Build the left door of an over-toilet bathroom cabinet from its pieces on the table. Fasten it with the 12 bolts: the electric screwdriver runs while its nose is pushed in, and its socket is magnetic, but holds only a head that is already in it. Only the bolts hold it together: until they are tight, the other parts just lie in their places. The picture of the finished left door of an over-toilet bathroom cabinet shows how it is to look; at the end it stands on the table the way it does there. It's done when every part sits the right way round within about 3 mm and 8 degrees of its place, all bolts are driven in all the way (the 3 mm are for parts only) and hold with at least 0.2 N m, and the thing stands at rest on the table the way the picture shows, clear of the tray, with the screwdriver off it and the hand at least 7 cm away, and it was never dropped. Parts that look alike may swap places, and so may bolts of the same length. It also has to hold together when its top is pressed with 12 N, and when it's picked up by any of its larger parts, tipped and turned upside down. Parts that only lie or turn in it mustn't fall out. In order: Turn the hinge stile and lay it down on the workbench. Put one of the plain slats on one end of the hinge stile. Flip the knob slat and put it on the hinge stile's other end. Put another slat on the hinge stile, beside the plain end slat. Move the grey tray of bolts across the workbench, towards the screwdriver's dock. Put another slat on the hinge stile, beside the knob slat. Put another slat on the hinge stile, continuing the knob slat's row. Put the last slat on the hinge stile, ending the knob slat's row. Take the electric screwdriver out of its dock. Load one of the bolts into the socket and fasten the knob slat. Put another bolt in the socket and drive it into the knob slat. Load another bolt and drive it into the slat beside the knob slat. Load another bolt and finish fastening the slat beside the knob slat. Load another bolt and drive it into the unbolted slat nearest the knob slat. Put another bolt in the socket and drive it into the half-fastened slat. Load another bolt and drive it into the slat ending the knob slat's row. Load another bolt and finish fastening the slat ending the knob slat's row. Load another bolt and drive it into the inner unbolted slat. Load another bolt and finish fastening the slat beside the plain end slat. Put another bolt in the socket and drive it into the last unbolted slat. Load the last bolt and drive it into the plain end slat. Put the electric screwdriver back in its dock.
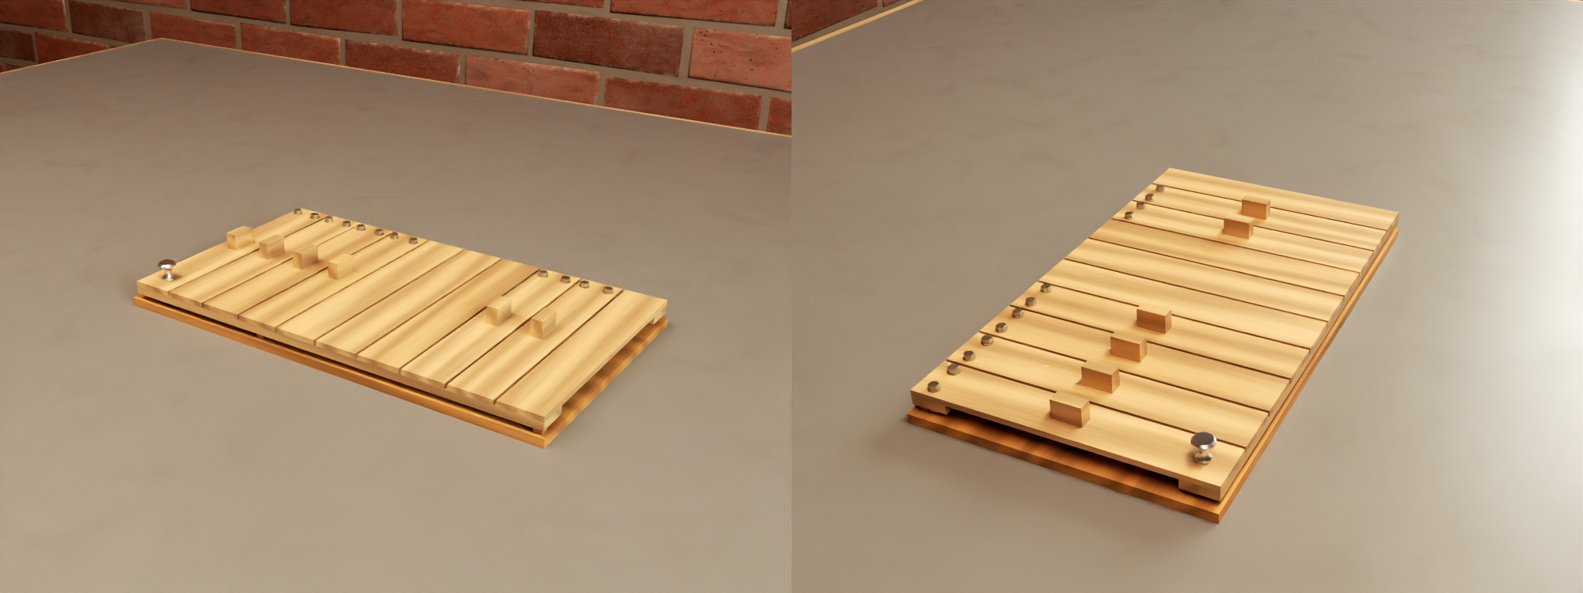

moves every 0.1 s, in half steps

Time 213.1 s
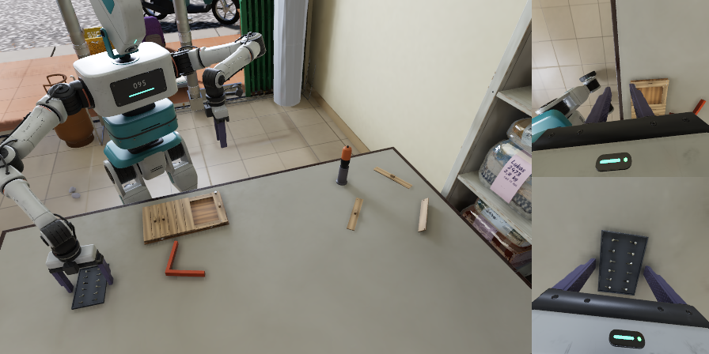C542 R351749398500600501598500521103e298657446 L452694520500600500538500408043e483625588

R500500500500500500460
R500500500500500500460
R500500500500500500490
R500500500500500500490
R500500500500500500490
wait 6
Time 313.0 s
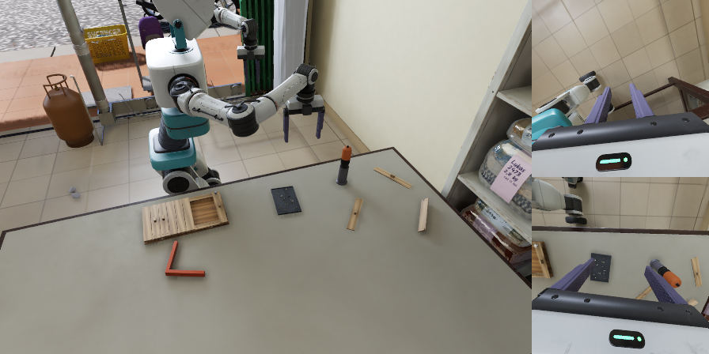C542 R534694527499600501598501517118e482639474 L481694652500600500600500499043e430628707

B558500500
B552500500
B544500500
B534500500
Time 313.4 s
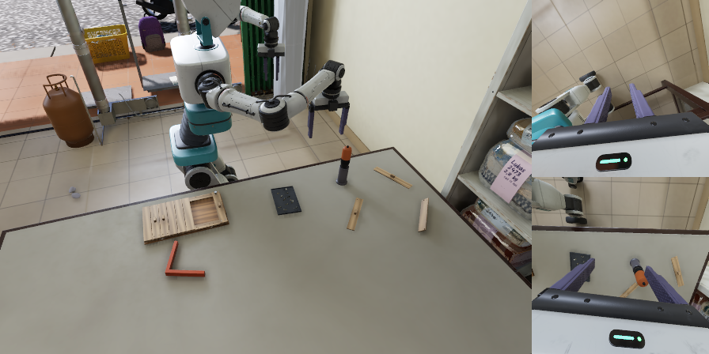C542 R556694533499600501598501517118e504639480 L504694658500600499600500499043e453628714

B523500500
B512500500
hold
hold
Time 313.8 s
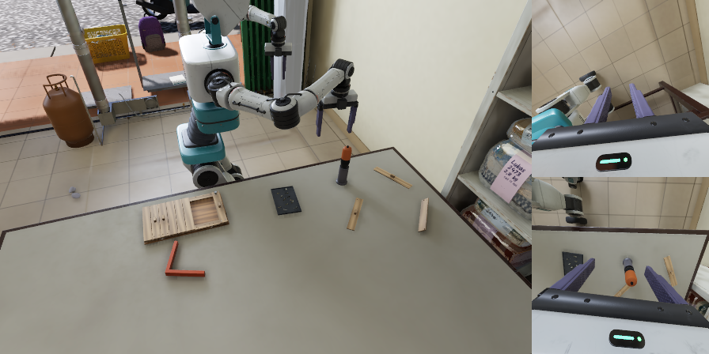C542 R563694535499600501598501517118e511639482 L510694660500600499600500499043e459628716

hold
hold
hold
hold
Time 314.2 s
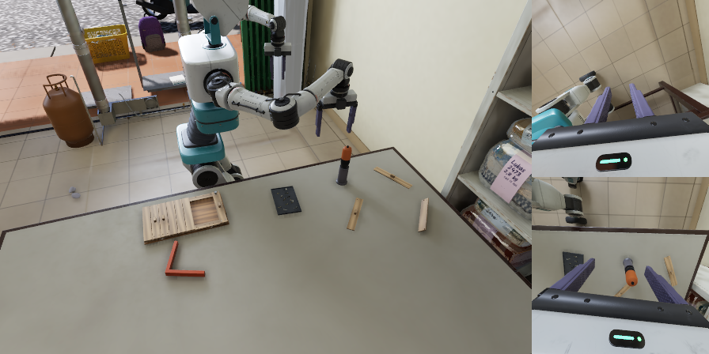C542 R562694535499600501598501517118e510639482 L509694660500600500600500499043e459628716

hold
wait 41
R502498494500502500460
R504494484500504500460
R510490467500508500460
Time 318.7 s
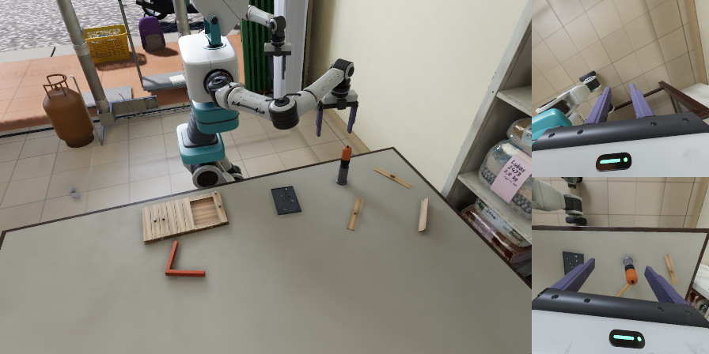C542 R563693534499600501599501516118e510639482 L509694660500600500600500499043e459628716

R515484450500514500500
R519484434500518500500
R521492424500520500460
R522510422498520499460
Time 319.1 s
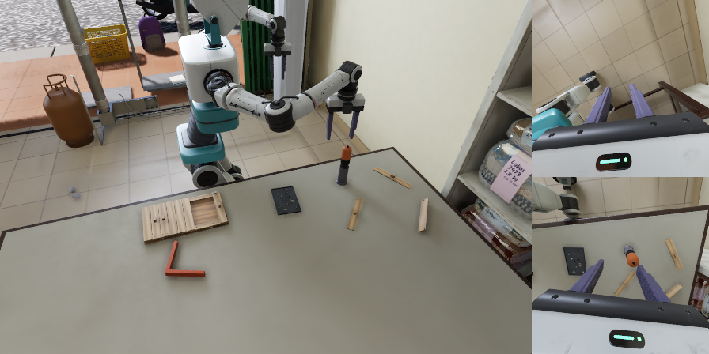C542 R566691522499600501600501505078e506639478 L509694660500600500600500499043e459628716

R521534426498520499460
R519552430500520500460
R517564434500520500469
R517572435498518499500
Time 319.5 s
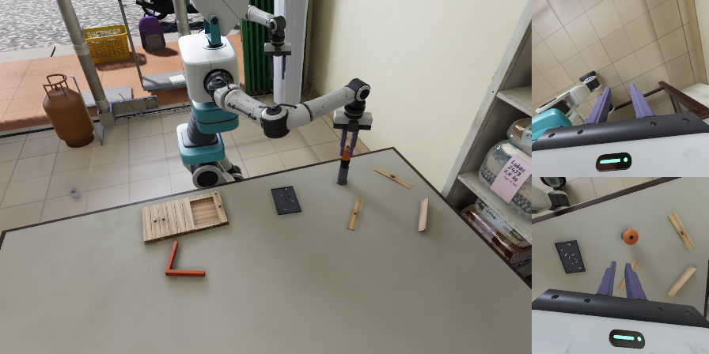C542 R571699506499600502599502490021e503643475 L509694660500600500600500499043e459628716

R516574433499518497500
R516572433499518497500
R517572434500518500500
R519570434500518500500
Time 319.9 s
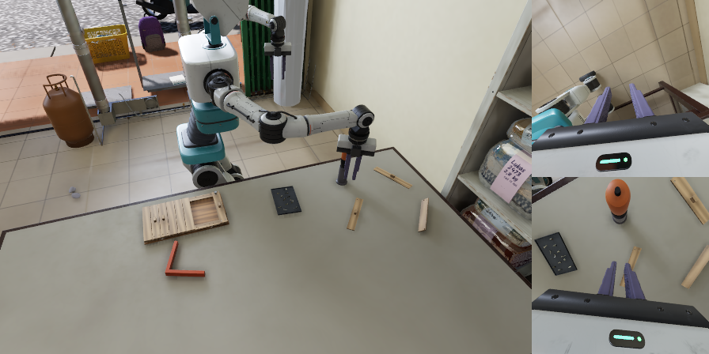C542 R575717489499600502597502474019e502647474 L509694660501600500600499499043e459628716

R517570434499518497500
R514564436499516497500e509510508
R514556443498514499500 Le500500500
R512544457498512499500e516512513
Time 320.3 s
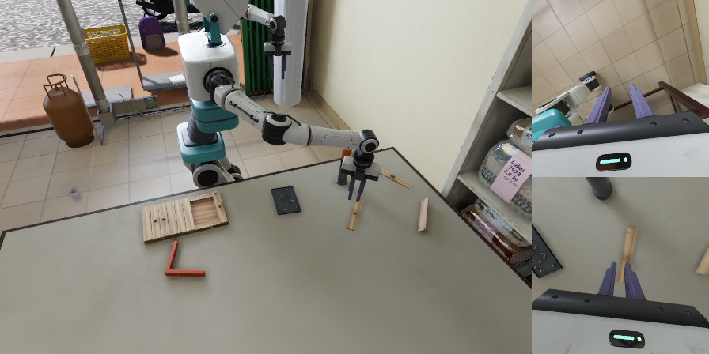C542 R578731476499600502593502462019e505651476 L509693660501600500600499499043e459627716

R510528472498508499500
R508510486499504497500
R501508494
hold
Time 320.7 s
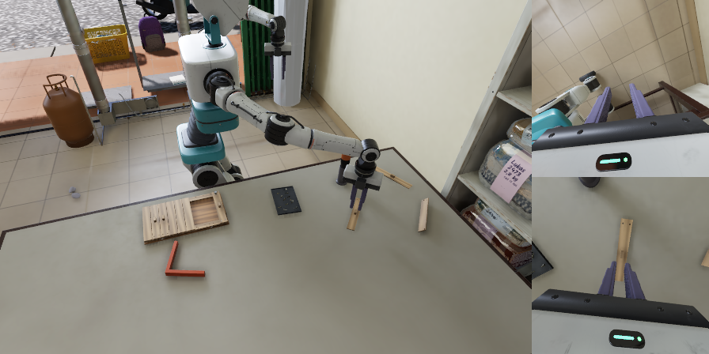C542 R579736471500600501591501459019e506652478 L509694660500600500600500499043e459627716

hold
hold
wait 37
R503506503
R505516509
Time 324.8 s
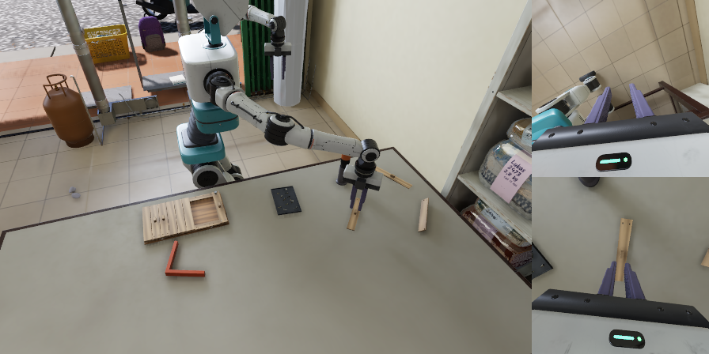C542 R580736472500600501591501459019e506652478 L509694660500600500600500499043e459627716

R507528514502498501500
R510536517
R511536515500498500500
R507534514
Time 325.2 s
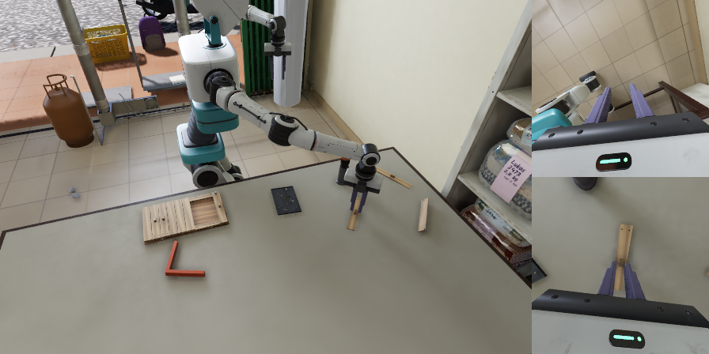C542 R582743475499600502592501460019e510655482 L509694660500600500600500499043e459627716

R504530506
R502522501
R500514500
R500508500
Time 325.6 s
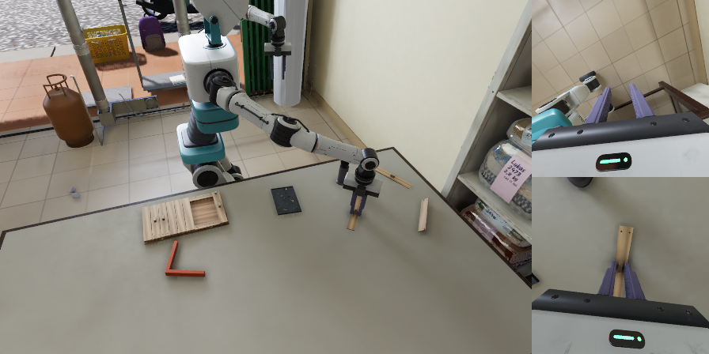C542 R582748476499600501592501460019e511657483 L509694660500600500600500499043e459627716

R500504500
hold
R500504500500498500481
hold
R500504500500500500500
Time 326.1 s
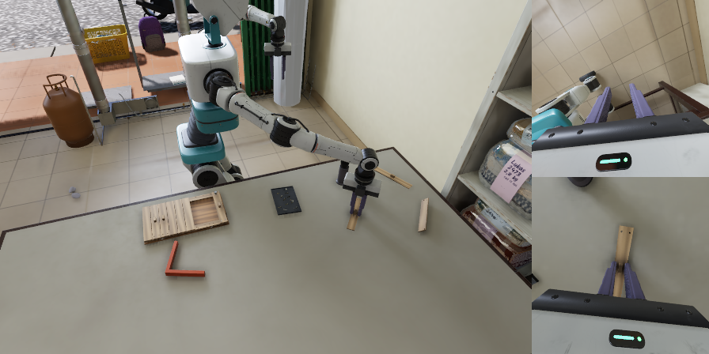C542 R582748476500600501592501460019e511657483 L509694660500600500600499499043e459627716

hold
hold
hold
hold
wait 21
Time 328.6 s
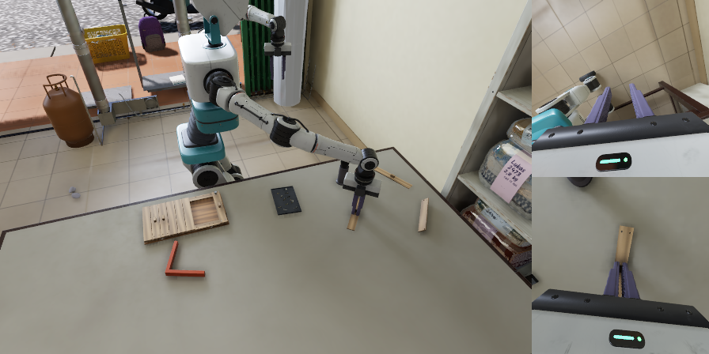C542 R582748476500600501592501460007e511657483 L509694660500600500600500499043e459627716

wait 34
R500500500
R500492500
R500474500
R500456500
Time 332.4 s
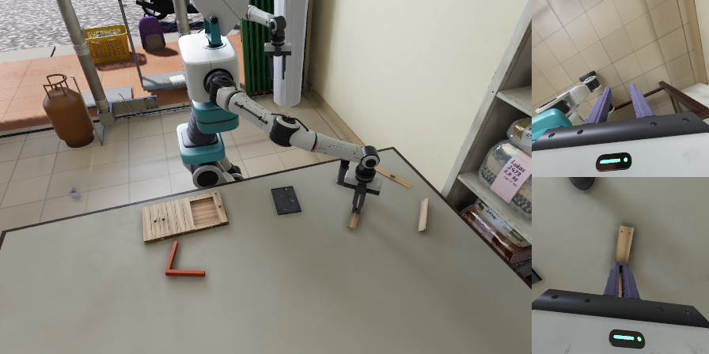C542 R582744476500600501592501460007e510656482 L509694660500600500600500499043e459627716

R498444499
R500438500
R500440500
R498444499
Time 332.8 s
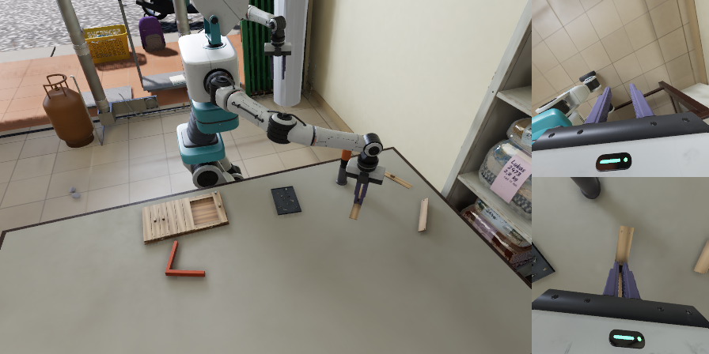C542 R582731476500600501592501460007e508651480 L509694660500600500600500499043e459627716

R498456499
R498470499
R500486500
hold
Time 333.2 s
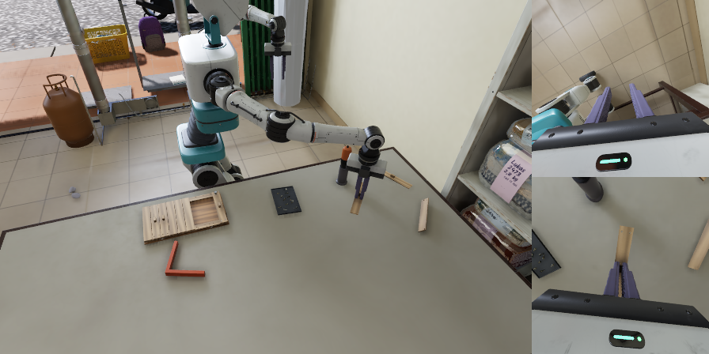C542 R582726476500600501592501460007e507649478 L509694660500600500600500499043e459627716

hold
hold
R500500500
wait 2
B497500500
B491500500
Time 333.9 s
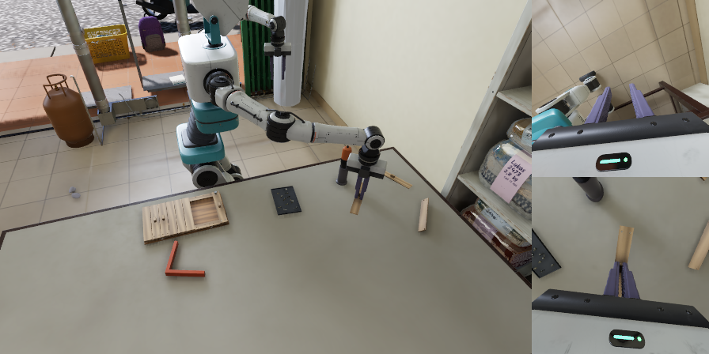C542 R581726475499600501592501460007e507649479 L509694660500600500600500499043e459627716

B484500500
B476500500
B469500500
B463500499
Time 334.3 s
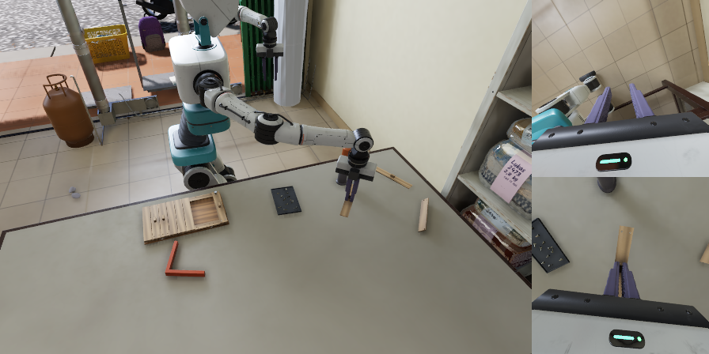C542 R570726472499600501592501460007e497649476 L498694657500600499600500499043e449627713

B457500499
R499500497 B451500500
R498500499 B446500500
B442500499
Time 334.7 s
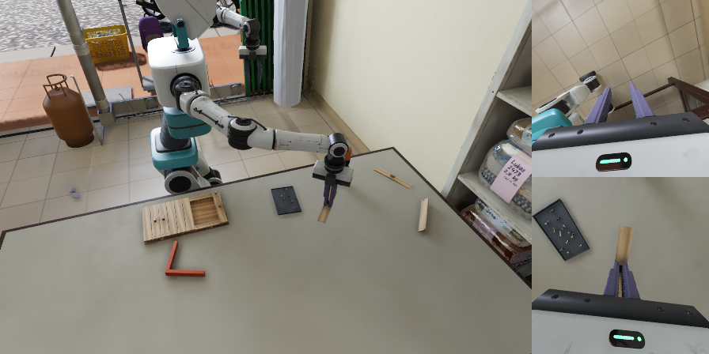C542 R548726465500600501592501460007e477649470 L476694650500600500600500499043e429627707

B438500499
B435500500
R500498500 B432500500
B431500499
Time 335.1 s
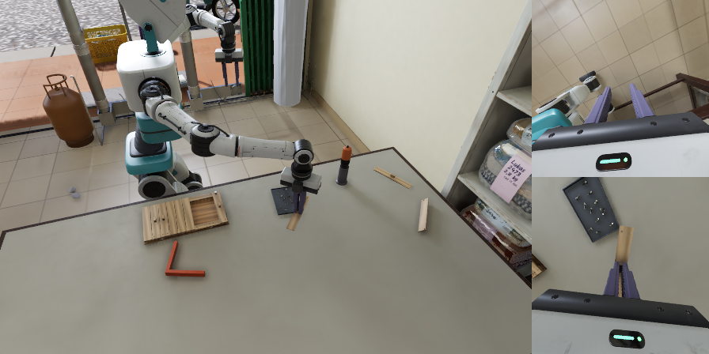C542 R524726458500600501592501460007e449649461 L452694643500600500600500499043e402627699

R498498499 B430500499
B429500499
R500500500 B430500500
R502500501 B432500500
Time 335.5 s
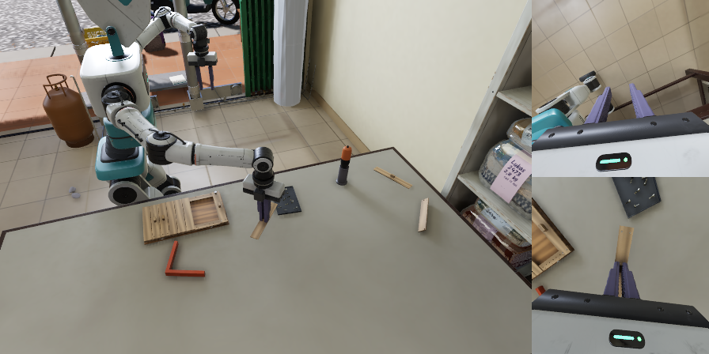C542 R490725448500600501592501460007e419649452 L418693633501600500600499499043e372627690

B434500499
R500502500 B436500499
B440500499
R500500500 B444500500
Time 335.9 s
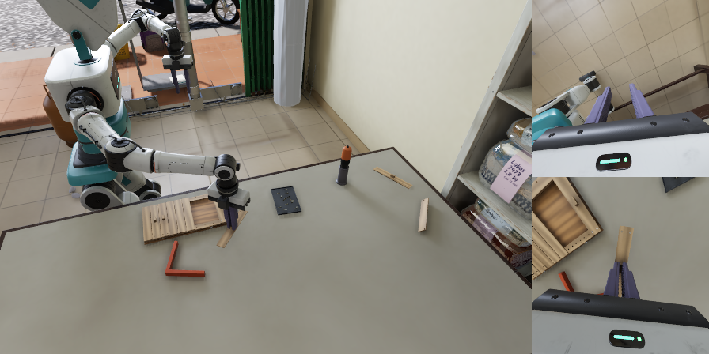C542 R463726439500600501591501460007e391649444 L392693625501600500600499498043e345627682

B449500500
B454500500
R502500501 B461500499
R500500500 B467500499
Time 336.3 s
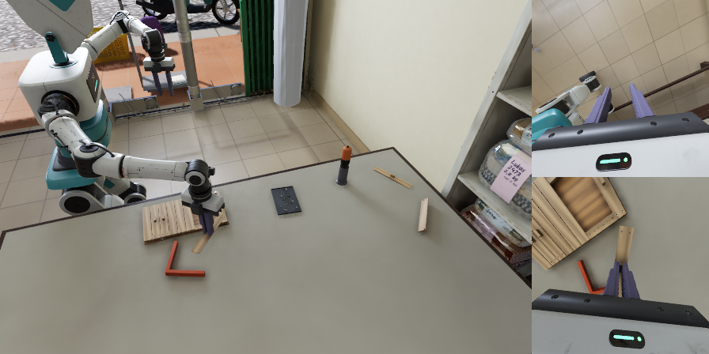C542 R444726434500600501591501459007e371649438 L373693619501600500600499498043e325627676

R502502501 B473500500
B480500500
B488500500
hold
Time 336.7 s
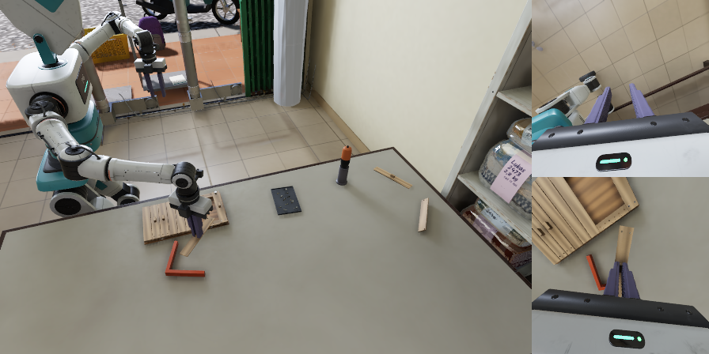C542 R437726432500600501591501459007e363649436 L366693617501600500600499498043e317627674

hold
hold
hold
hold
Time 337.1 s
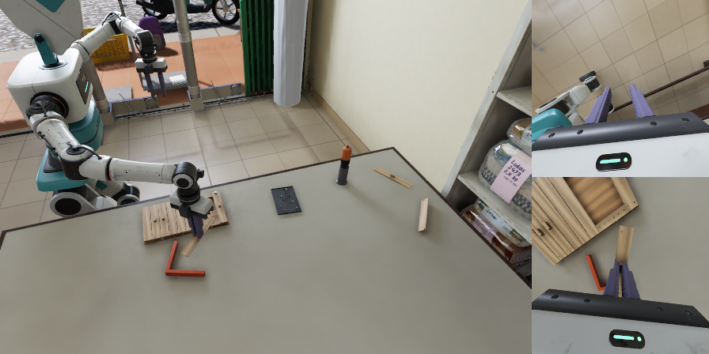C542 R437726432500600501591501459007e363649436 L367694617500600500600500498043e317627674

hold
hold
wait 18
R500500504500492500500
R501500509500482500500
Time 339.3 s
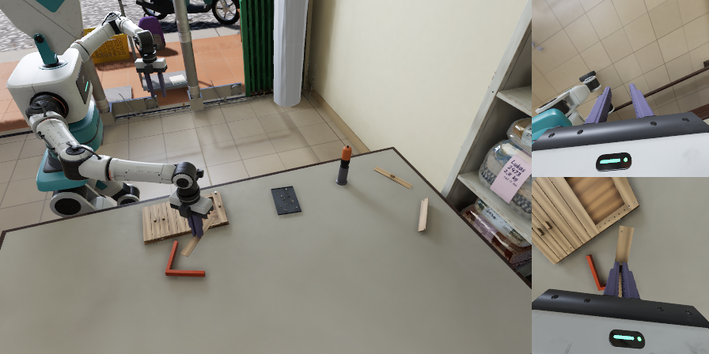C542 R437726432500600501592501462007e363649436 L366694617500600500600500498043e317627674

R500502515500464500500
R500502522500444500500
R501504529500426500500
R503504534500416500500
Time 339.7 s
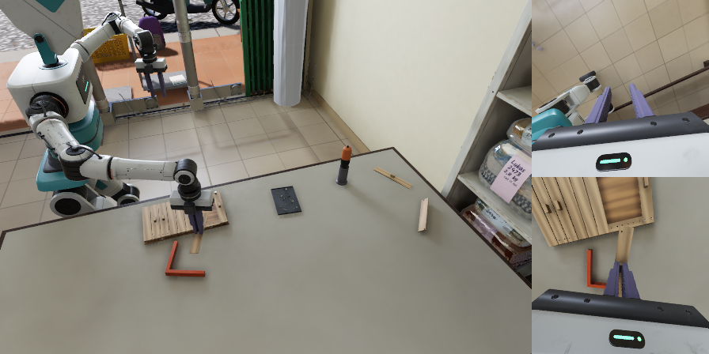C542 R437726437499600501600501501007e363650436 L366694617500600500600500498043e317627674

R504506538500410500500
R502506538500410500500
R501506535502410501500
R501506535502408501500
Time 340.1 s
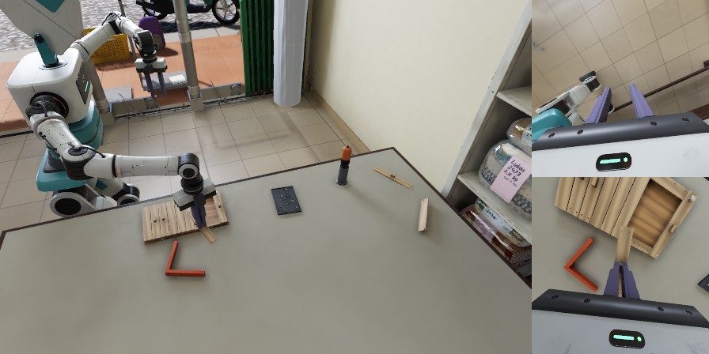C542 R437728445499600500576501565007e364650437 L366694617500600500600500498043e317627674

R502504538500408500500
R505504541501408498500e508496508
R505504541502408501500 Le500500500
R505506539500408500500e511500511
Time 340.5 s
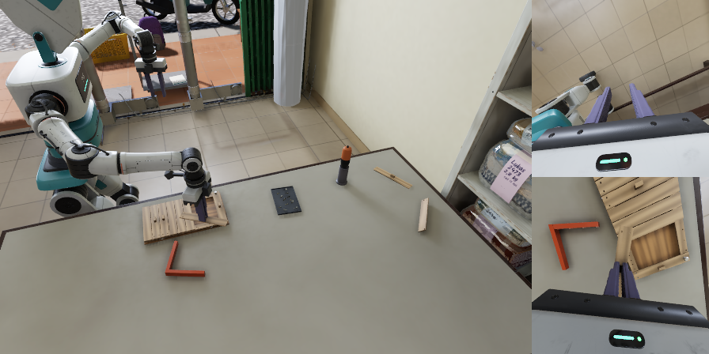C542 R438729453499600500516500599007e366651439 L366694617501600500600499498043e317627674

R504508538500410500500
R503506540500410500500
R499508539500408500500
R500506537502408501500
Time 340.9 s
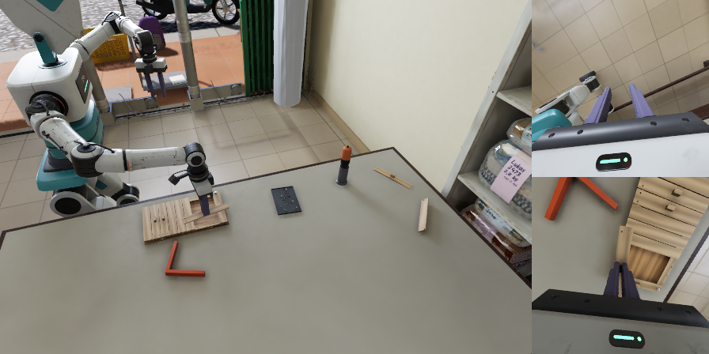C542 R438730462500600499449501586007e368651441 L367694617500600500600500498043e317627674

R502506538502408501500
R502506538500408500500
R502504538500408500500
R502506538500410500500e512496514
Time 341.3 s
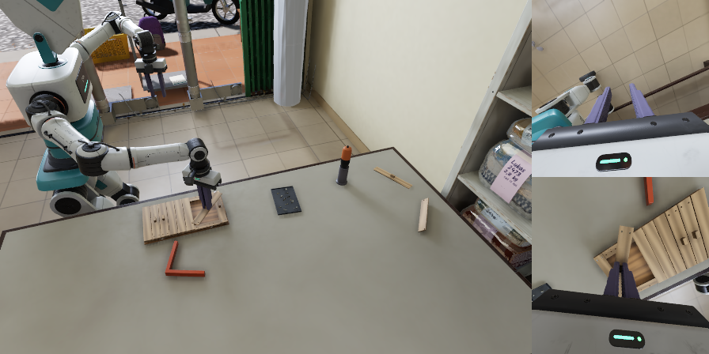C542 R439731470500600499405501532007e370652444 L366694617500600500600500498043e317627674

R502510538500418500500
R504512536502428501500
R505520530502446501500
R505526526501466498500
